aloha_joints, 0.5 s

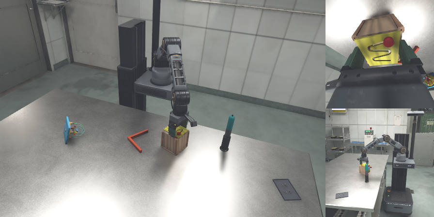R joints 60 50 73 0 58 139, 338 -494 123, 0 -1 -100, -34 -94 1, 87. Torso joints 480. Base. Camera 568 -1441 872, -27 80 -54, 94 35 5
[1.055, 0.866, 1.265, -0.002, 1.009, 2.434, 0.93, 0.480, 0.000, 0.000, 0.000]

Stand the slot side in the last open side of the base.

[1.056, 0.871, 1.268, -0.002, 1.000, 2.434, 0.82, 0.480, 0.000, 0.000, 0.000]
